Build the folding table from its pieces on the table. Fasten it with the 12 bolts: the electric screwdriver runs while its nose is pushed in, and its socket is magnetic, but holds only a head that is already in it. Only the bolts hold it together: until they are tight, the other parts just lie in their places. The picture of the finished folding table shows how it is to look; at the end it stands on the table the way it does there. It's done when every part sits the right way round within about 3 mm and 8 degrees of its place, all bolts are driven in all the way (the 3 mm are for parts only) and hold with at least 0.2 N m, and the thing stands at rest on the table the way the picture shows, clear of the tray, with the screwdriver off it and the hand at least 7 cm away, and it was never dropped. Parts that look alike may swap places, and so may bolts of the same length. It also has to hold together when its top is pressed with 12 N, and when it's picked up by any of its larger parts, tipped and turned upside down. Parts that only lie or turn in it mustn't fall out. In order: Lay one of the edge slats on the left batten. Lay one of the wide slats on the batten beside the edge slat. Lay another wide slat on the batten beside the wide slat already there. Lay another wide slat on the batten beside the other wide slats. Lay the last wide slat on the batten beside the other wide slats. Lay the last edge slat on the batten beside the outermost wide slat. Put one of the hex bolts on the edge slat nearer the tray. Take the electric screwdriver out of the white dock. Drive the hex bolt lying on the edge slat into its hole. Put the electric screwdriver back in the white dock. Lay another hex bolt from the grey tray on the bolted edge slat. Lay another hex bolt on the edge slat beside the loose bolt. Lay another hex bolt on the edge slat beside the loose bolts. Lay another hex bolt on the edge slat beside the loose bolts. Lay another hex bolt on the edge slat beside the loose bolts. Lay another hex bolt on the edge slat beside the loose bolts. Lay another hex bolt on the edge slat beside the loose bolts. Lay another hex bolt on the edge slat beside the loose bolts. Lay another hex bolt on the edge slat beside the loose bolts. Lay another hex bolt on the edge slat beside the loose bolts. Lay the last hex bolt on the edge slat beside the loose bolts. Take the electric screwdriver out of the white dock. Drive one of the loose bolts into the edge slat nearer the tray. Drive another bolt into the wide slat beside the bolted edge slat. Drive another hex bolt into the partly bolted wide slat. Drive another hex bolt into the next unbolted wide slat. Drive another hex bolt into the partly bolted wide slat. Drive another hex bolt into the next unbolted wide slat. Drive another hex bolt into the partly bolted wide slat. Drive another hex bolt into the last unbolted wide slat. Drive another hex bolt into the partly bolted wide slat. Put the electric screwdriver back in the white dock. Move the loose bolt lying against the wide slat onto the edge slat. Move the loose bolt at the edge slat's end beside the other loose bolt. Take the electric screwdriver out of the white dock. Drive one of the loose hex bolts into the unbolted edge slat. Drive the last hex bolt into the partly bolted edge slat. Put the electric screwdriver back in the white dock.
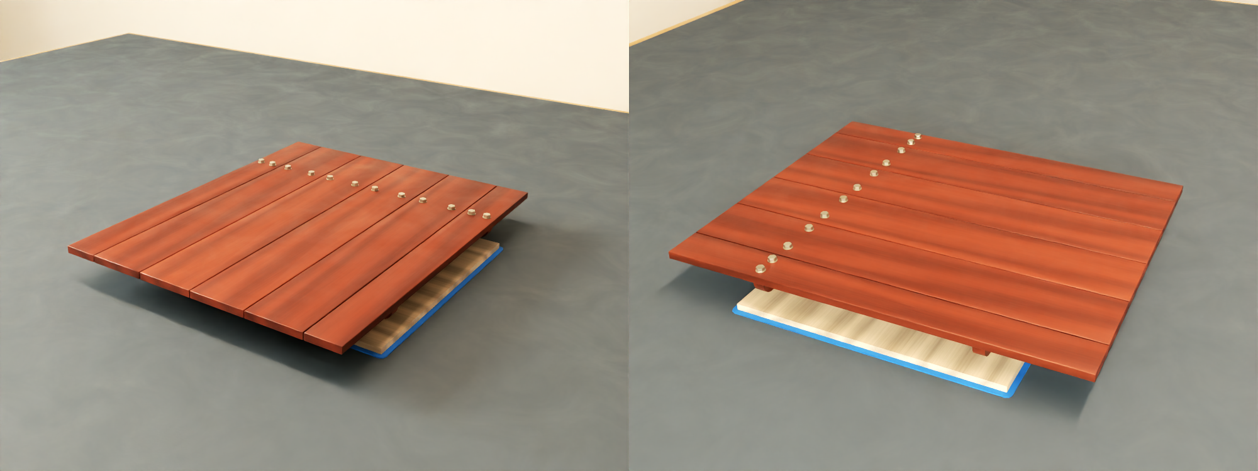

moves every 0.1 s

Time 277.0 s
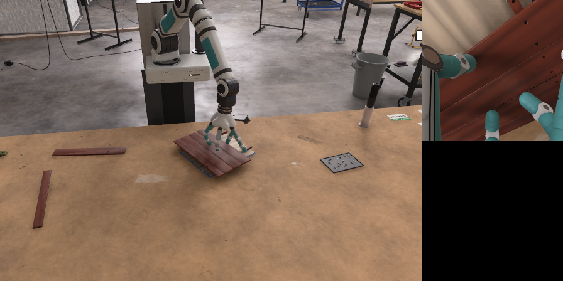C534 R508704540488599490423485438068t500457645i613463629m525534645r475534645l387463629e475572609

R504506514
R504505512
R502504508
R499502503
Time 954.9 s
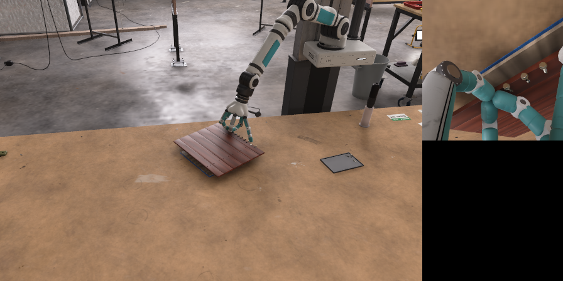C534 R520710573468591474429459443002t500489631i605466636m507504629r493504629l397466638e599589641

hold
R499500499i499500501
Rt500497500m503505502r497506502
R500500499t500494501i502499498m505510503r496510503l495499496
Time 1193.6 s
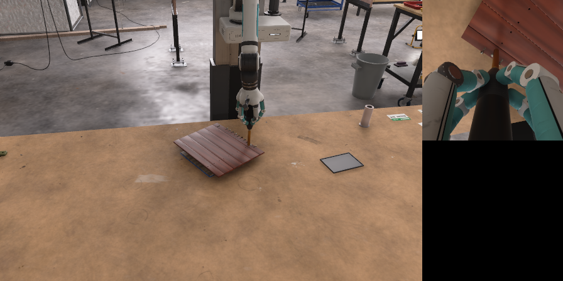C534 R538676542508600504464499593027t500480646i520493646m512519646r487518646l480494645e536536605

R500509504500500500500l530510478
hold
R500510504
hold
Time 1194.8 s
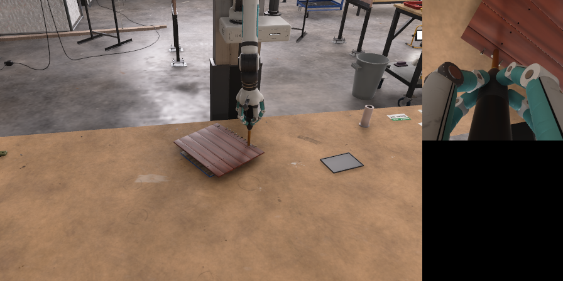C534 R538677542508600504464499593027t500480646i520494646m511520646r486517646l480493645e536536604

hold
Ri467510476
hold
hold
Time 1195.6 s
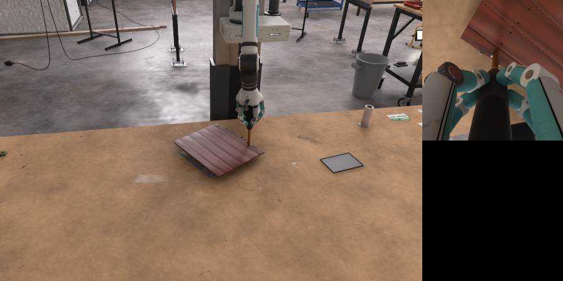C534 R538677542508600504464500593027t500480646i520494646m511520646r486517646l480493645e536536604

hold
hold
hold
hold
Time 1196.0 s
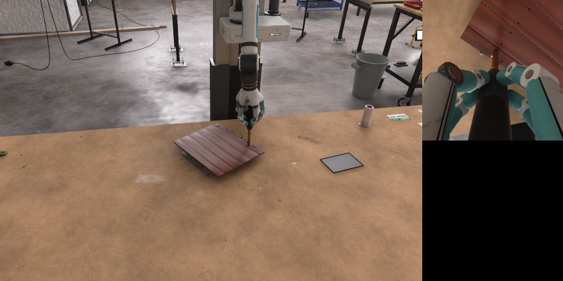C534 R538677542508600504464499593027t500480646i520494646m511520646r486517646l480493645e536536604

hold
hold
hold
hold
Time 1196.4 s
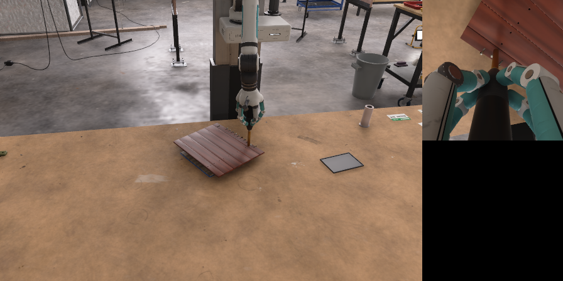C534 R538677542508600504464499593027t500480646i520494646m511520646r486517646l480493645e536536604

hold
Rl532505478
Rm474477478
hold
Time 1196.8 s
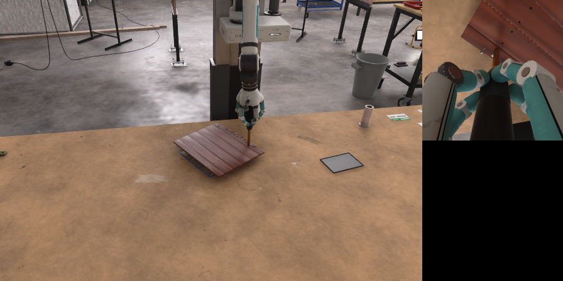C534 R538677542508600504463499593027t500480646i518487646m518515645r493521645l480499645e536536604

hold
hold
hold
hold
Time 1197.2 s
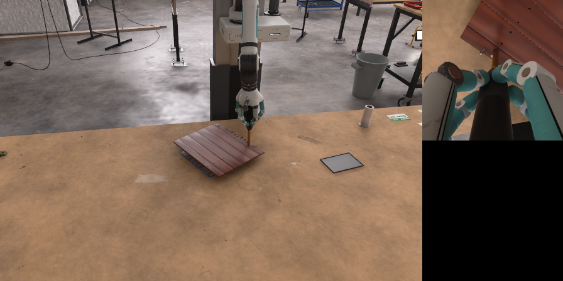C534 R538677542508600504464499593027t500480646i518488646m516516645r491521645l479498645e536536604

hold
hold
R500509503
R500506504
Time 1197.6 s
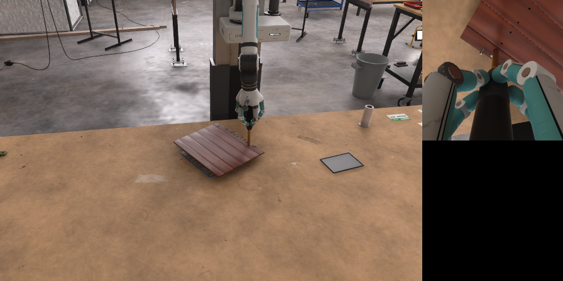C534 R538677542508600504464499593027t500480646i518488646m516516645r491520645l479498645e536536604

R499502504
R499498503
R499493503
R500490503
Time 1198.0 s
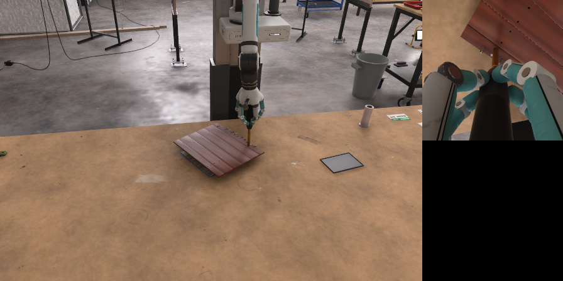C534 R538676543508600504464499593027t500480646i518488646m516516646r491520646l479498645e536535605

R500485502l532505478
R500480502
R500480502
R500480501m478474477
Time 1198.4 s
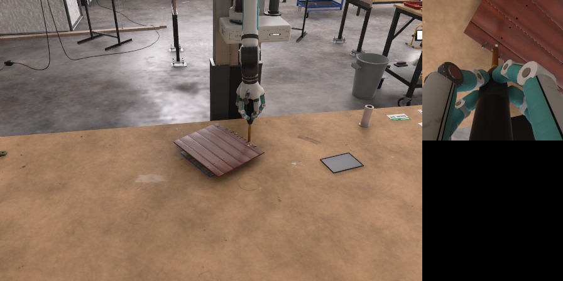C534 R538669543508600504464499593027t500480646i518489646m516516646r490520646l479498645e536531609

R500485500r517471477
R499493501
hold
Rl532506477
hold
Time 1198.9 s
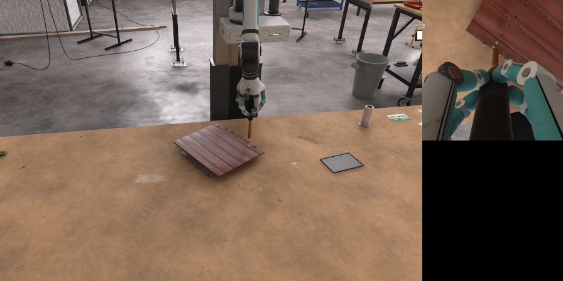C534 R538666543508600504464499593027t500480646i518488646m516516646r491520646l479498645e536529610

hold
Ri469515476
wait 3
R500498501500499500500
R500498503499494501500
R501498506497486502500
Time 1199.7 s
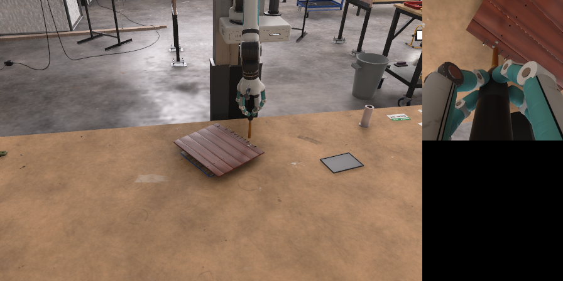C534 R538666543507600504461499592027t500480646i518488646m516516646r491520646l479498645e536528610

R502499510495476504500
R503499513494468505500r517472477
R504499515494463507500
R503499515495461508500
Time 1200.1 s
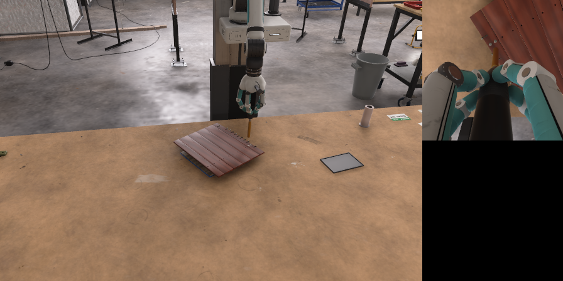C534 R540666548499600497426501567027t500480646i518488646m516516646r491521646l479498645e539524614

R504500516496461509500
R504500516497461510500
R505498516498461511500
R504498516499461511500
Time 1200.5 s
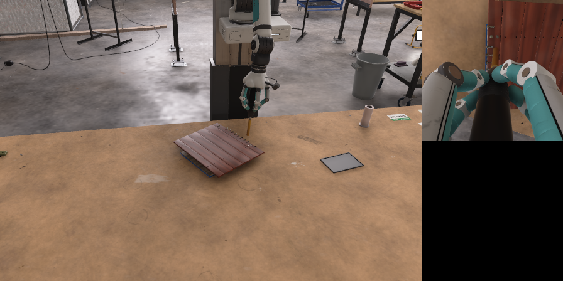C534 R541667554489599489402490515027t500480646i518488646m516516646r491521646l479498645e544520618

R504498515500461512500
R503499516502462513500
R504500516503462514500
R503500516503462515500
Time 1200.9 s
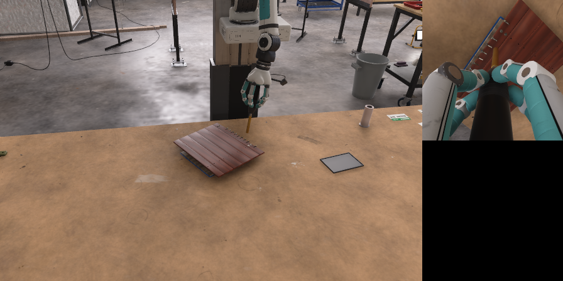C534 R543667560479596481413473459027t500480646i518488646m517516646r491521645l479498645e548518622

R503500516504463516500r516471478
R503500515505463516500
R503501515506464517500
R503501515507464518500
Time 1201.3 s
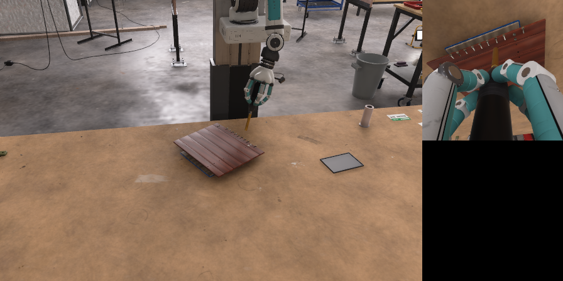C534 R544667567469591473455461419027t500480646i518488646m517516646r491521646l479498645e553517624

R503502516508465519500
R503503516509466519500
R503505515510466520500
R503505515511467520500
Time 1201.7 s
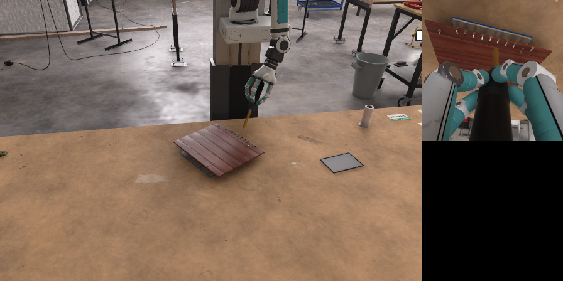C534 R545669573459585466513469406027t500480646i518488646m517516646r491521646l479498645e560519623

R504506515512468521500
R503506516512468522500
R504507515513469523500
R504507515514470523500
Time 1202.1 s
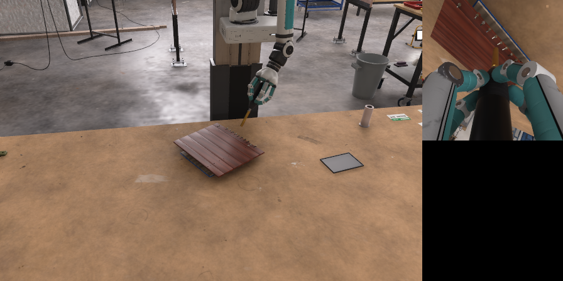C534 R547672579451577459561497421027t500480646i518488646m517516646r491521646l479498645e569524622

R503508515515471524500
R503508516515472524500
R503509516516473525500
R503510516517474526500
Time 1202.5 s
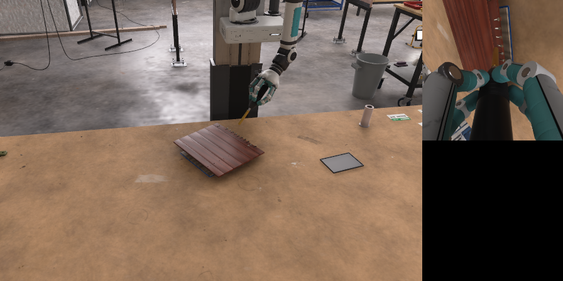C534 R548676585443567453581538456027t500480646i518488646m517516646r491521646l479498645e580532620

R503512515518475526500
R504512515518476527500i469516477
R504512514519477527500
R503512515520478528500
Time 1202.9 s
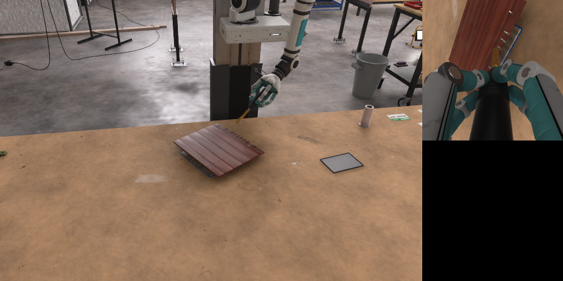C534 R550681591436557448566575500027t500480646i518488646m517516646r491521646l479498645e592544621

R503512515520479528500
R503512515521480529500
R504512514521481529500r515470477
R504513515522483529500
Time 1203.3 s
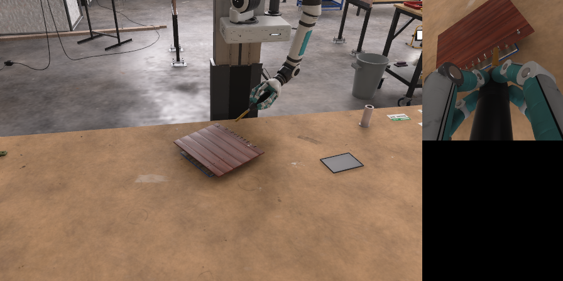C534 R551686596431545443524588540027t500480646i518488646m516516646r491521646l479498645e604557624

R503513515522484530500
R503513515523485530500
R503513515523486530500i470516477
R503513514524487530500
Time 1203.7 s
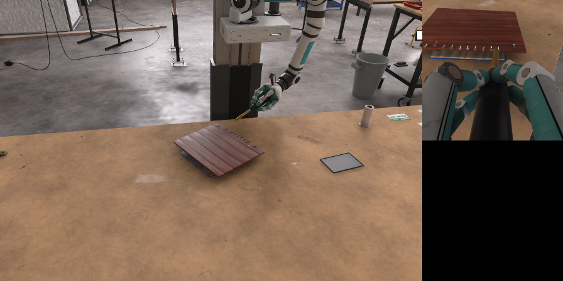C534 R553692602426532440475570567027t500480646i518488646m516516646r491520646l479498645e613571631

R502515513524489530500
R501517511522491528500r516471477
R496520504514494519500
R491521496506498508500
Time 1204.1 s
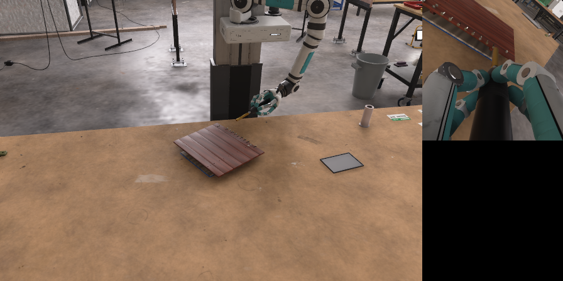C534 R553699606424521438445532577027t500480646i518488646m516516646r491520646l479498645e617586636

R488515492
R489507493
R494501497
hold
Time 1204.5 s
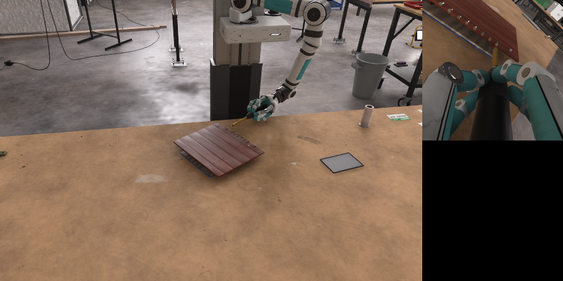C534 R549704603424521439445530578027t500480646i518488646m516516646r491520646l479498645e615591631

hold
hold
R499499500
hold
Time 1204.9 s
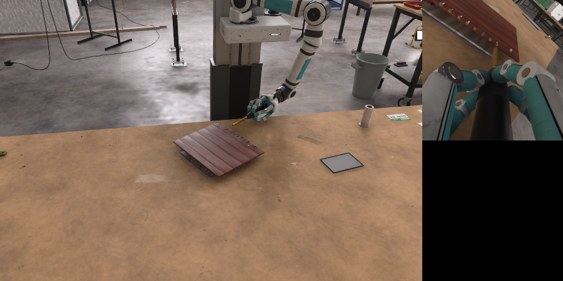C534 R550704603424521438445530578027t500480646i518488646m516516646r491520646l479498645e615591631

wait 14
Rr517471477
hold
hold
hold
R497498500
R494498499
R492499497
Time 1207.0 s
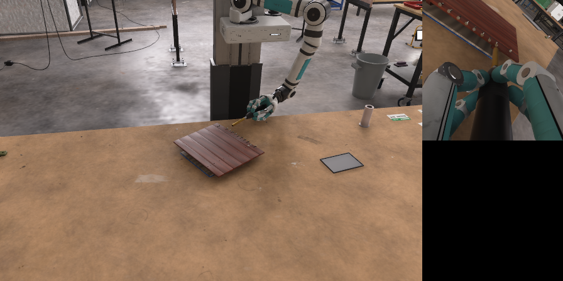C534 R549703603424521439445530578027t500480646i518488646m516516646r491521646l479498645e614591630

R491499495
R491500494
R491500495i470516478
R493500496
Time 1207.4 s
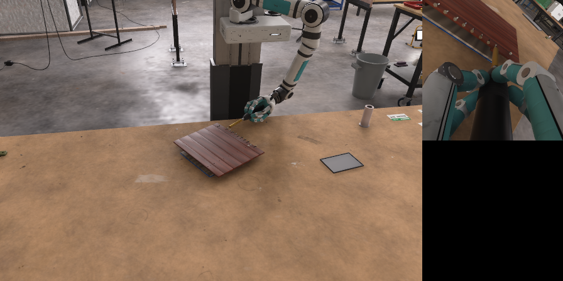C534 R545704600424521439445530578027t500480646i518488646m516516646r491521646l479498645e611592626

R494500497
R495500498
R496500499
R497499499
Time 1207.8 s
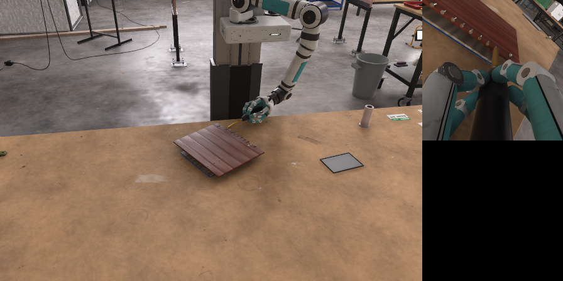C534 R543704599424521439445530578027t500480646i518488646m516516646r491521646l479498645e609592624

R497499498
R498500499t499524485l533505476
R498501499
R497501499
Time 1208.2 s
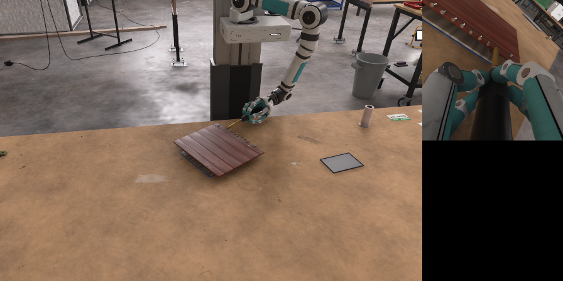C534 R543705598424521439445530578027t500480646i518488646m516516646r491521646l479498645e609593623

R497501499
R497501499
R496501498
R495500498r516470477
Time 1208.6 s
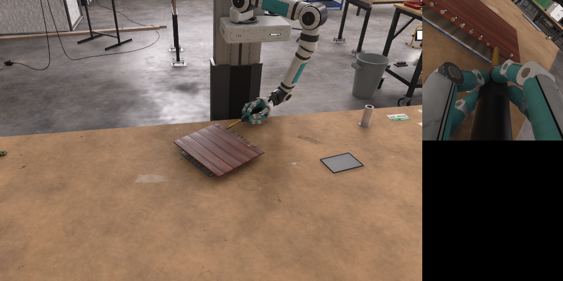C534 R543705598424520438445530578027t500480646i518488646m516516646r491521645l479498645e608594623

R495500498
R495500497t499524485i471517478
R495500497t499524485
Rt499524485
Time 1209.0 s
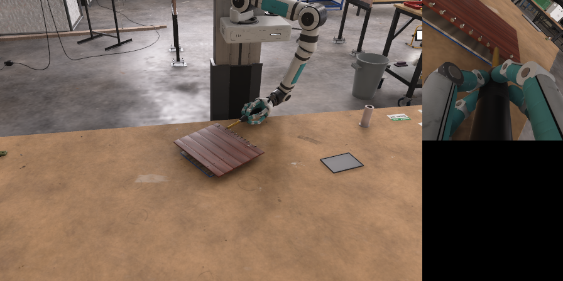C534 R542705597424520438445530578027t500480646i518488646m517516646r492521645l479498645e607594622

Rt499524485
R498499500t499524485
R500498502r515470477
R501497503
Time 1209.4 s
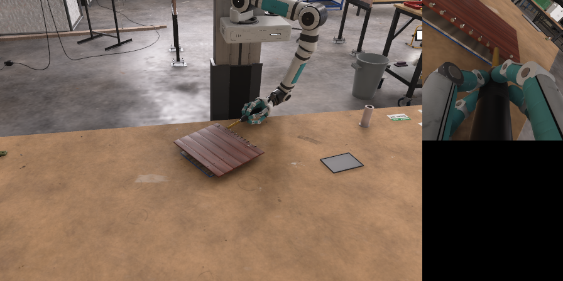C534 R543705598424520438445530578027t500480646i517488646m517516646r491521645l479498645e608593622

R502496503
R505496505
R509496509t499524485
R513496511t499524485
